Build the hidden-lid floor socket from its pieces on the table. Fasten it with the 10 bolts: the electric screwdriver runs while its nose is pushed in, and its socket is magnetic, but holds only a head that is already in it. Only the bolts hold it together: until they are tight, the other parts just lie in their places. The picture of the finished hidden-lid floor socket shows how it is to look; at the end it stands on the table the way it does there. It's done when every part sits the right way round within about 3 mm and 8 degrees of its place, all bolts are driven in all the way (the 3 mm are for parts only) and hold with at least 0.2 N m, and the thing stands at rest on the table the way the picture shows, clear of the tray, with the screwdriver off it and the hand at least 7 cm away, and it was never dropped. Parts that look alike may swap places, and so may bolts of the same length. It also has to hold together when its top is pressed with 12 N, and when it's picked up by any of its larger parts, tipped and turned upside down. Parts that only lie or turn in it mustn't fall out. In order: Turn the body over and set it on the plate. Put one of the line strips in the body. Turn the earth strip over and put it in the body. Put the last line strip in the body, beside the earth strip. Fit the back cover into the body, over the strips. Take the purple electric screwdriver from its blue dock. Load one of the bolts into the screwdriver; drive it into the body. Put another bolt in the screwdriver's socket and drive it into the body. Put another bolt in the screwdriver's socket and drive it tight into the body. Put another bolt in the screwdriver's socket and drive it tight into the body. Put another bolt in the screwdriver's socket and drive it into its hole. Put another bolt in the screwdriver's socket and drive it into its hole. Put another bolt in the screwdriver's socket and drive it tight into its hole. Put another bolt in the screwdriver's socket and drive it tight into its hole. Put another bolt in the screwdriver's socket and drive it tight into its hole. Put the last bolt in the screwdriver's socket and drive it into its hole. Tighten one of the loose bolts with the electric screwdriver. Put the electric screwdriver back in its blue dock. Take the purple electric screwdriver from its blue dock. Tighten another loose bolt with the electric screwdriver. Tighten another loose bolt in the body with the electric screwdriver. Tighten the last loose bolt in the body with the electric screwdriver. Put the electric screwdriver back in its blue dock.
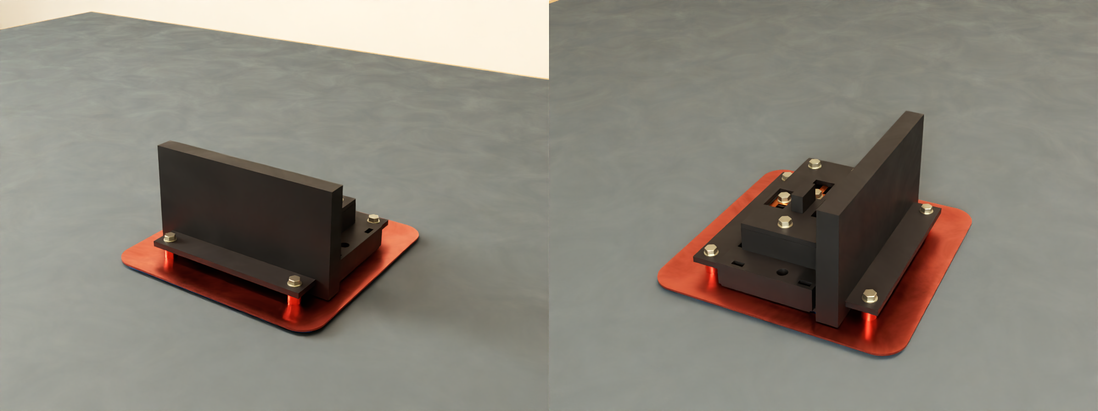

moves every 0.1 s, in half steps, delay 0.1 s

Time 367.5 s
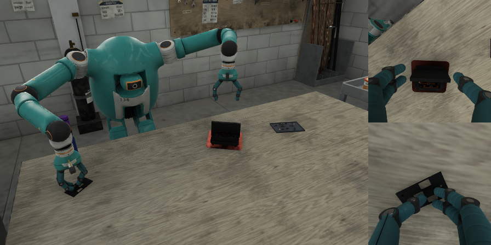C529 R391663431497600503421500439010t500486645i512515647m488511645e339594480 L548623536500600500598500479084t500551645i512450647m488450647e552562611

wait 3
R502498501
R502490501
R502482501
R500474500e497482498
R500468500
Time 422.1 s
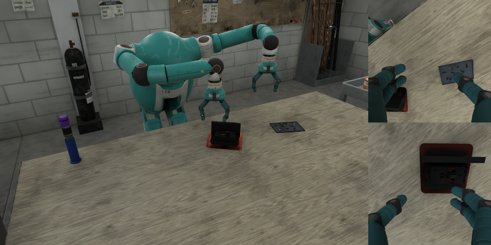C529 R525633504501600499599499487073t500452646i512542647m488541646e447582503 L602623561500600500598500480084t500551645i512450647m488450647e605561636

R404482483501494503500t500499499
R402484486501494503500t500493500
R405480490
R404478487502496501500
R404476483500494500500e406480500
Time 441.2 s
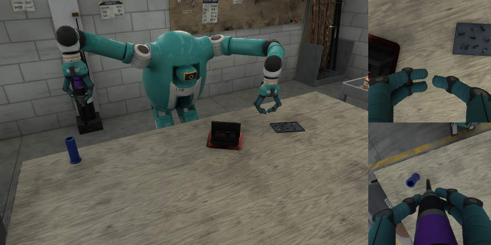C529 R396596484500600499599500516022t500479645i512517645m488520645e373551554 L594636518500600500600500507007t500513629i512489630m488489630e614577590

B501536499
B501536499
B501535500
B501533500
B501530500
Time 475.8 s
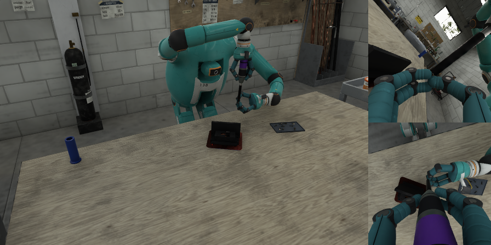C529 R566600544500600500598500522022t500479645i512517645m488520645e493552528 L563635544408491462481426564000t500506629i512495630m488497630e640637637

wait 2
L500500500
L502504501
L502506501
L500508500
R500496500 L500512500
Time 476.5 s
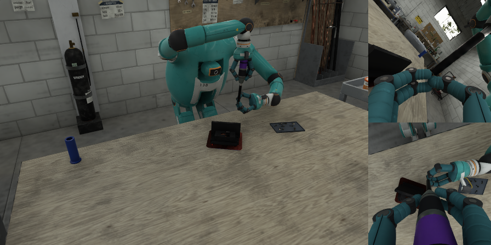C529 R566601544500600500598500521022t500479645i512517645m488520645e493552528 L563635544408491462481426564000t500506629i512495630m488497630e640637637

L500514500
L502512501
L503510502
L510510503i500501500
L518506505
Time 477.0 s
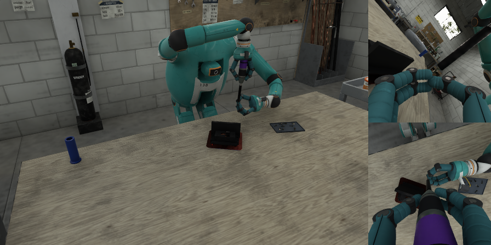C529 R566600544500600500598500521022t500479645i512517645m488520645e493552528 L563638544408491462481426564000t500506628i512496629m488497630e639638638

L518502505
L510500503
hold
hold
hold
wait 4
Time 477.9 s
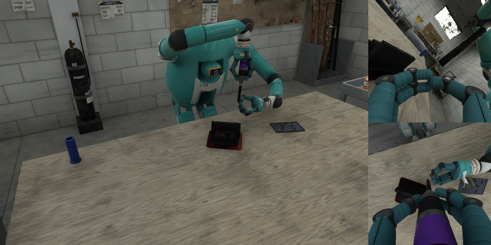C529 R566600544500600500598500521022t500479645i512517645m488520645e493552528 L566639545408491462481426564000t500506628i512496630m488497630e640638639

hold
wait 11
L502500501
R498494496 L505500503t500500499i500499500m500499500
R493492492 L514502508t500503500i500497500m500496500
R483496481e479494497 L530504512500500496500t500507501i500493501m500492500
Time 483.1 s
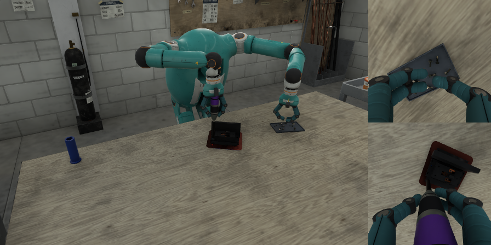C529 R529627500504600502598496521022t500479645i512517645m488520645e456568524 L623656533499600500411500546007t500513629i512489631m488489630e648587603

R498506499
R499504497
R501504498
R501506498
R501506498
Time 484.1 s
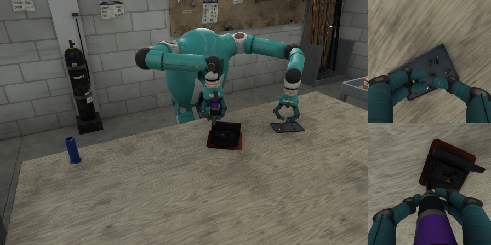C529 R528630499504600501598496521022t500479645i512517645m488520645e456570524 L623656533499600500411500546007t500513629i512489631m488489630e648587603

R500504500
R501504498
R500498500
hold
hold
hold
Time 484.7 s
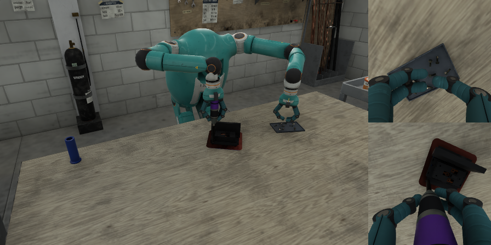C529 R529631499504600502598496521022t500479645i512517645m488520645e456570524 L623656533499600500411500546007t500513629i512489631m488489630e648587603

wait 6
R499498502
R498498499
R499498497
R500498496
R502498497
hold
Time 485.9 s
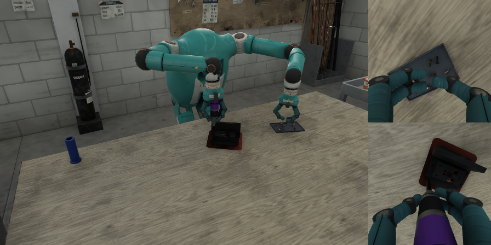C529 R528631499504600502598495521022t500479645i512517645m488520645e456570524 L623656533499600500411500546007t500513629i512489631m488489630e648587603

R503498499
R503498502
hold
R501498503498500499500
R500498504
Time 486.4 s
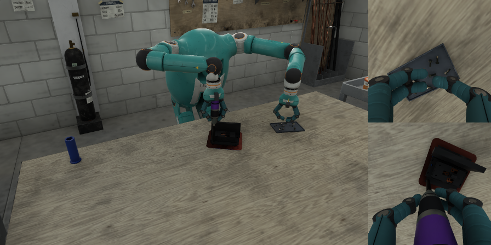C529 R529631499504600502598496521022t500479645i512517645m488520645e457570524 L623656533499600500411500546007t500513629i512489631m488489630e648587603

hold
R497498501
R498498499
R501500498
R504500498
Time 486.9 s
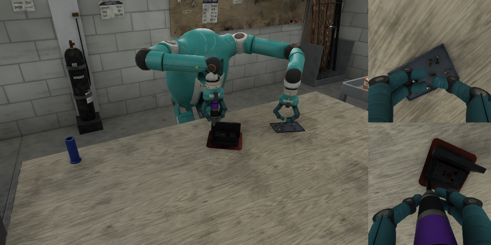C529 R529631499504600501598496521022t500479645i512517645m488520645e456570524 L623656533499600500411500546007t500513629i512489631m488489630e648587603

hold
hold
hold
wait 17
R500500500
R500504500
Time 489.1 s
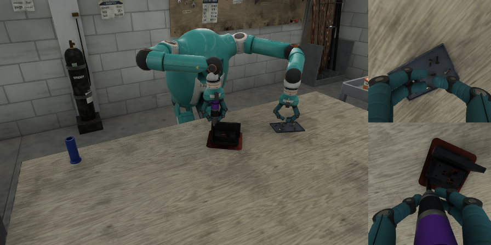C529 R529631499504600502598496521022t500479645i512517645m488520645e457570524 L623656533499600500411500546007t500513629i512489631m488489630e648587603

R499506502
R499510502
R500514500
hold
hold
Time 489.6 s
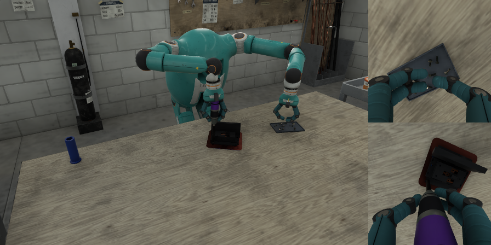C529 R529632499504600501598496521022t500479645i512517645m488519645e456571524 L623655533499600500411500546007t500513629i512489631m488489630e648587603

hold
hold
hold
R499508497
hold
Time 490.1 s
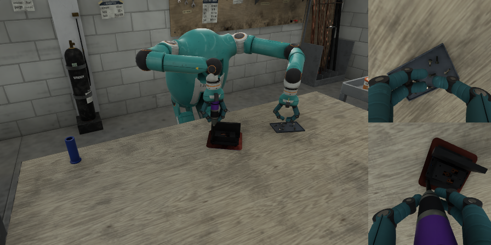C529 R529632499504600501598496521022t500479645i512517645m488519645e456571524 L623656533499600500411500546007t500513629i512489631m488489630e648587603

R498508499
hold
R500506500
R501500498
R501494498
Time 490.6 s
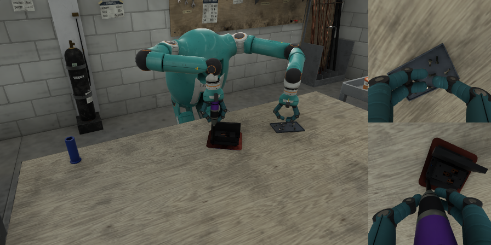C529 R529632499504600501598496521022t500479645i512517645m488519645e456571524 L623656533499600500411500546007t500513629i512489631m488489630e648587603

hold
hold
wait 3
L500502500
L500508500
L502518501
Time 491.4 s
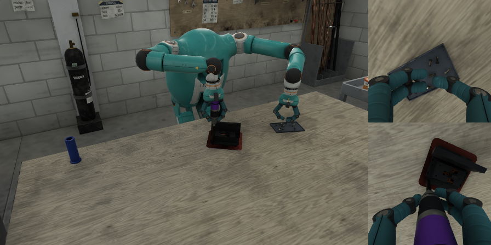C529 R529632499504600502598496521022t500479645i512517645m488519645e456571524 L623655533499600500411500546007t500513629i512489631m488489630e648587603

L502530501
L499538502
L499540502
L500534500
L500526500
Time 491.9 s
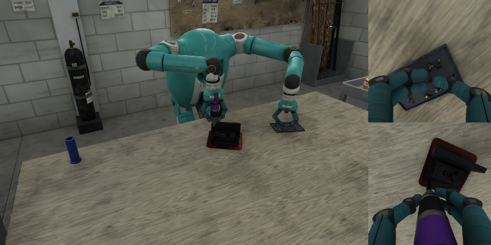C529 R529632499504600502598496521022t500479645i512517645m488519645e456571524 L623664533499600500411500546007t500513629i512489631m488489630e647591603

L500518500
L500510500
L500506500
L501502498
hold
hold
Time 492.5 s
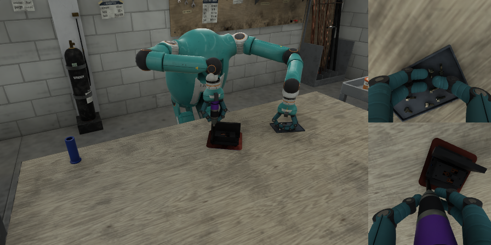C529 R529632499504600502598496521022t500479645i512517645m488519645e456571524 L623668533499600500411500546007t500513629i512489630m488489630e646593602

Lt500497500i500502500m500502500
Lt500495500i500505500m500504500
hold
Lt500496500i500505500m500504500
Lt500496500m500504500
Lt500499499i500501499m500501499
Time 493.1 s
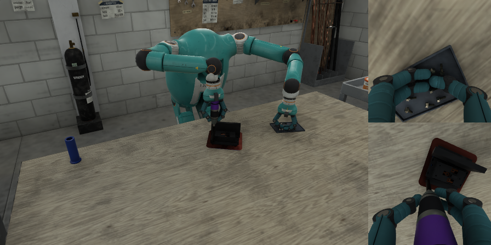C529 R529632499504600502598496521022t500479645i512517645m488519645e456571524 L623668533499600499411500545000t500507629i512494630m488493630e646593602

Lt500498498i500502499m500501499
L500500500i500503499m500502499
L500496500t500498499
L499490502i500502500
L501482503
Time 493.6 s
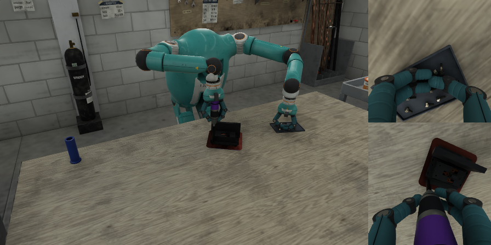C529 R529632499504600502598496521022t500479645i512517645m488519645e456571524 L623667533499600500411500545000t500507629i512495630m488495629e646593602

L499470502
L498460499i500502499
Rt500530484 L498464499
L500476500
L500488500
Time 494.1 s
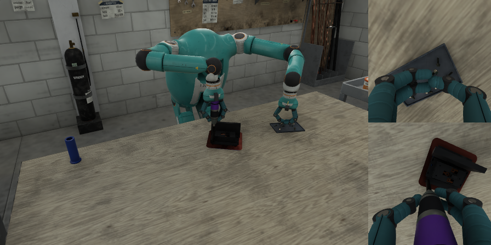C529 R529632499504600502598496521022t500479645i512517645m488519645e456571524 L623659533499600499411500546000t500507629i512495630m488496629e647589603

hold
hold
L500500500
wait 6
R500498500
R502490501 L500492500499500502500
R503480502 L496484502498500508500
R509462508 L484476507494498519500
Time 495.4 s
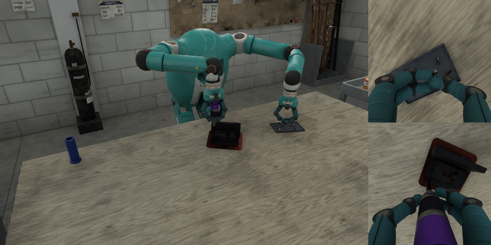C529 R529631499504600502598496521022t500479645i512517646m488520645e456571524 L623658533499600499411499546000t500507629i512495630m488496629e648588603

R513450517 L470474513487498532500
R528440532 L451472521481496546500
R539442545 L438474529479496557500
R547446554e533470498 L433474533478496563500
R550452558 L432478535476496567500e526536579
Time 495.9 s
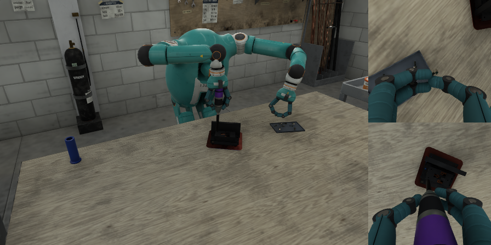C529 R536617507505600501598495521022t500479645i512517646m488520645e462564524 L610649538460590484416471545000t500507629i512495630m488496629e657592620

R556462564e547478499 L430480534477496570500
R562460565 L430474527475496569500
R556482568t500530485 L428492533480498567500t500498499
R558466567 L431476525476498567500
R555472570 L429486520477498565500
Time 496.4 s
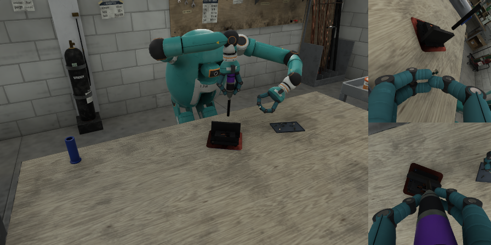C529 R550608523504600501598495521022t500479645i512517646m488520645e473559524 L591643545420550468440439552000t500506629i512495630m488496629e659605635

R553472569e556476511 L425490511481498563500
R545474555 L431490500486498549500e443596507
R534476542e540484511 L439488493489500535500
R526474531499500497500 L451486489491500520500e459536488
R516500521e521508500 L463506493500500509500
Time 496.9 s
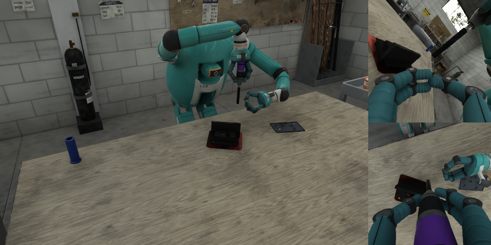C529 R563600540505600500598495521022t500479645i512517646m488520645e487552527 L573637546408501462473428564000t500506629i512495630m488496629e648631640

R514482512 L482490492
L490512501
L498498499
R499496502
hold
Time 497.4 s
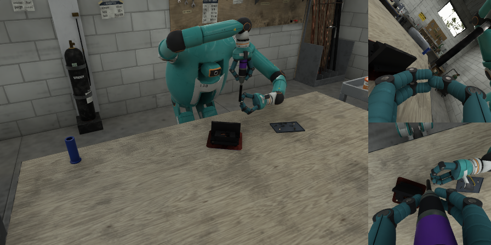C529 R566600543505600501598495521022t500479645i512517646m488520645e491553527 L568637545408497462476427564000t500506629i512495630m488496629e644634639

hold
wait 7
L498500499
L495500497
L491500495
L487500495
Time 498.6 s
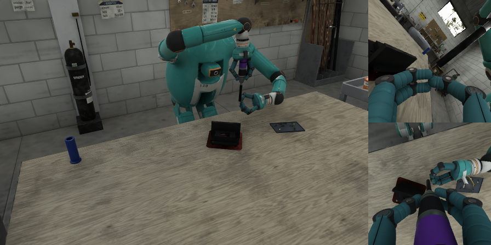C529 R566600543505600501598495521022t500479645i512517646m488520645e490553527 L567637545408497462476427564000t500506629i512495630m488496629e644634638

L487498495
L490496497
L494492499
L498492499
L500494500
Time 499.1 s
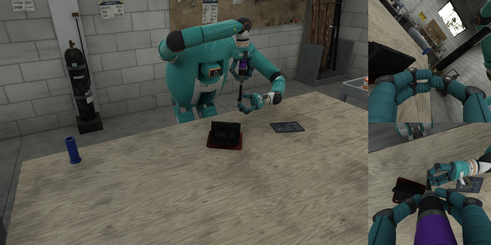C529 R566600543505600501598495521022t500479645i512517646m488520645e490553527 L565636544408497462476427564000t500506629i512495630m488496629e644634636

L500496500
hold
L498496499
Lt500498499
L497498501
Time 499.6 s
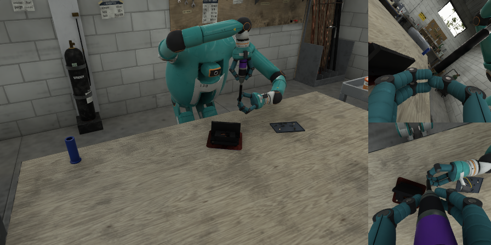C529 R566600543505600501598495521022t500479645i512517646m488520645e490553527 L564636543408497462476427564000t500506629i512495630m488496629e644634636

R500500500 L498500503
L500500504
L502500504
L506498501
L505498498
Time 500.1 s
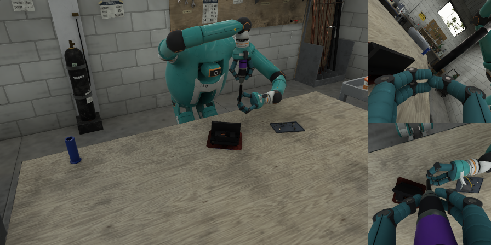C529 R566600543505600501598495521022t500479645i512517646m488520645e491553527 L564636544408497462476427564000t500506629i512495630m488496629e644634637

L502500497
R500500500500492500500 L498500496
R499500502500474500500
R499500502500456500500 L499498502
R498500499500450500500
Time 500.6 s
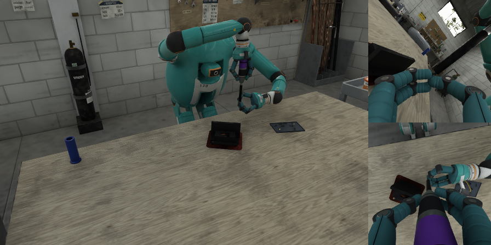C529 R565600543505600502592495539022t500479645i512517646m488520645e491554527 L565635544408497462476427564000t500506629i512495630m488496629e644634636

R498498499500450500500
R497498501499450502500e503502499 L500502500
R497498501499450502500
R498496499500450500500
R501496498500450500500
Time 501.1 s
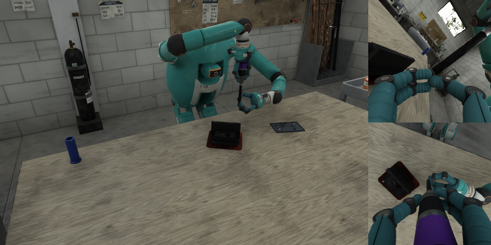C529 R565600543503600504564495577022t500479645i512517646m488520645e491557526 L565635544408497462476427564000t500506629i512495630m488496629e644634636

R500498500499450502500
R500498500499450502500e506502501
R500496500500452500500
R499498502500466500500
R499500502499504502500 L500502500
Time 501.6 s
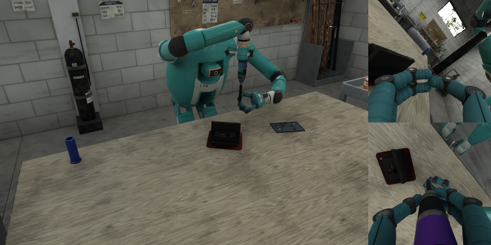C529 R565600543502600505527495596022t500479645i512517646m488520645e493558526 L565635544408497462476427564000t500506629i512495631m488496629e644634636

R499498502499538502500
R500498500499550502500
R500498500502550501500
R500496500502550501500e492486502 L500498500
R498496499500550500500
